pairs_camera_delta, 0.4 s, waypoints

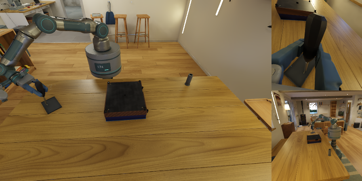R -605 23 792, 79 60 14, -35 63 -69, 31. Base. Camera 1467, 2 -75 -67

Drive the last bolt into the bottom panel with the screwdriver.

position x=-14 y=-26 z=-4 rotation rx=-10.5 ry=+11.4 rz=+7.0 grip=-31 | base forward=+0 left=+0 turn_left=+0.0
